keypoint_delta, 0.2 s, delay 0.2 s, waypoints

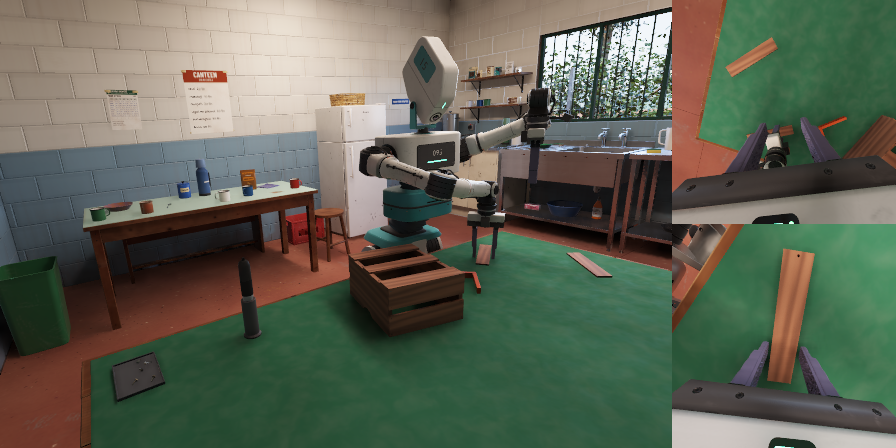R 547 538 1395, -1 100 0, 91 1 -41, 57. L 656 227 1282, 0 100 0, -48 0 -88, 62. Base. Camera 555, -1 26 96, 100 5 0

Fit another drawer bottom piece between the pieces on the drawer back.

R499502499538500486465499518 B500500500
